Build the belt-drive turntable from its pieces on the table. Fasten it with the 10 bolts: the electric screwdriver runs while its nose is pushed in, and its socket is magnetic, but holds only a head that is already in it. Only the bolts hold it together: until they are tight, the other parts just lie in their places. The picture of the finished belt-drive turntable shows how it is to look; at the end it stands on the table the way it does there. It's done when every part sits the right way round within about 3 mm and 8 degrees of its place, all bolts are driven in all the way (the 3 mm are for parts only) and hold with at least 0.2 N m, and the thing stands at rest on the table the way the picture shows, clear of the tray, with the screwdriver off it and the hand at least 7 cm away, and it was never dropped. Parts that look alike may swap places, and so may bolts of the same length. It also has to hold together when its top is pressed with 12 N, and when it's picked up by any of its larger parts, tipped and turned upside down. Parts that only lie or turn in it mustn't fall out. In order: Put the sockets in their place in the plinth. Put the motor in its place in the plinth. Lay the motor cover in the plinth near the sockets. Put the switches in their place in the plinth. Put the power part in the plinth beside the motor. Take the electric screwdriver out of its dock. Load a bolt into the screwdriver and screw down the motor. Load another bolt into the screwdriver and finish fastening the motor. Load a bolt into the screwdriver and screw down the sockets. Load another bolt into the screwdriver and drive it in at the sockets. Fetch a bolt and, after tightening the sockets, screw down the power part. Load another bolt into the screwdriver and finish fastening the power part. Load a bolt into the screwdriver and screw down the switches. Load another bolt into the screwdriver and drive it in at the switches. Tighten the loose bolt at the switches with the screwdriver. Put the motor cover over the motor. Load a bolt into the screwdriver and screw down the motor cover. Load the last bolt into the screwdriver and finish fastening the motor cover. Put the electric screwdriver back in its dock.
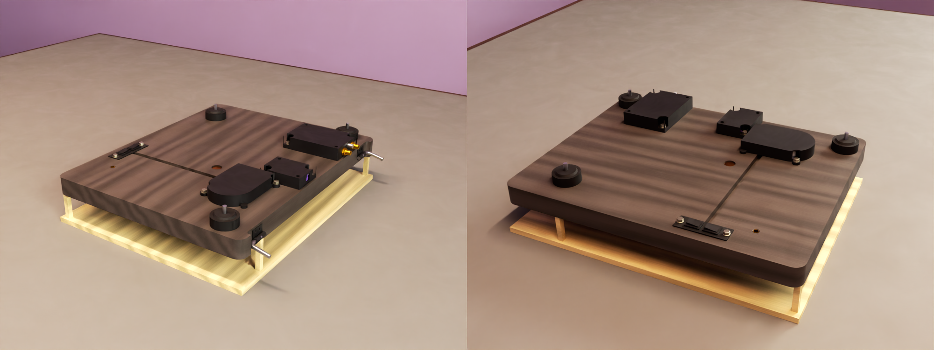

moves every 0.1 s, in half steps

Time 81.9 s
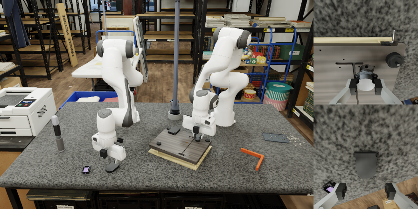C526 R438704500500600500586500448068e443572583 L563698547499600500585500448029e611560603

hold
hold
hold
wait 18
L500504500
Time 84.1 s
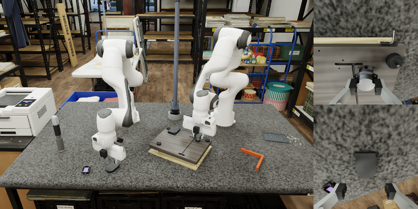C526 R438704500500600500586500448068e443572583 L564698547499600500585500448029e611560603

L500508500
L500510500500500502500
L500508500e505506484
L500508500
